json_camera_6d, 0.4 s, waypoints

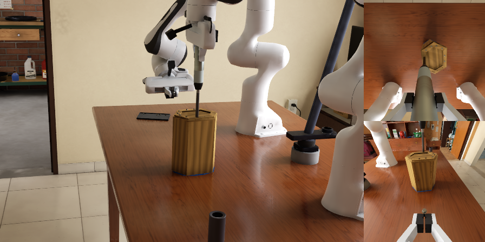R -33 -105 1805, 23 60 -77, -97 7 -23, 2. L 54 -203 1450, -4 96 29, -25 -29 92, 31. Camera 626, 3 -96 -29
{"right": {"position": [-0.033, -0.105, 1.805], "rotation": [0.081, -0.795, -0.600, -0.971, 0.074, -0.229], "gripper": 0.002}, "left": {"position": [0.054, -0.203, 1.450], "rotation": [-0.967, 0.037, -0.252, -0.252, -0.290, 0.923], "gripper": 0.031}}

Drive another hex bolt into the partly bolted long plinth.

{"right": {"position": [0.003, -0.097, 1.717], "rotation": [0.042, -0.933, -0.356, -0.968, 0.050, -0.246], "gripper": 0.004}, "left": {"position": [0.054, -0.199, 1.451], "rotation": [-0.967, 0.037, -0.252, -0.251, -0.292, 0.923], "gripper": 0.022}}
